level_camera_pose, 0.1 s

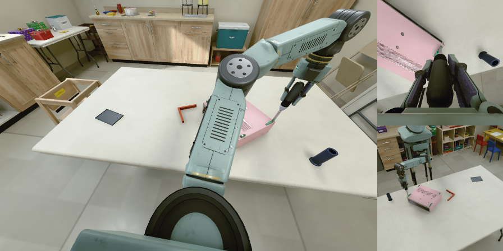R 433 327 444, -3 100 -3, 88 1 -48, 32. Base. Camera 576, 0 75 66, 100 0 0
R608582361497600497588501452032 B500500500

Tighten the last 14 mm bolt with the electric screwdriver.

R608582361497600496588501452000
